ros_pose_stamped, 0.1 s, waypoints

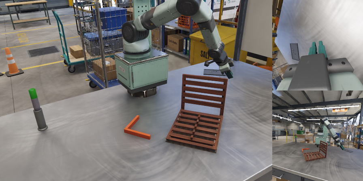R 300 417 106, -1 60 -80, 72 -55 -42, 11. Camera 1164 -625 656, -80 40 -44, 47 88 -6
pose: {position: {x: 0.3003, y: 0.4166, z: 0.1060}, orientation: {x: -0.872, y: -0.373, z: -0.121, w: 0.291}}
gripper: {position: 0.0111}

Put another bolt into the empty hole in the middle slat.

pose: {position: {x: 0.2523, y: 0.4349, z: 0.1000}, orientation: {x: -0.848, y: -0.422, z: -0.158, w: 0.279}}
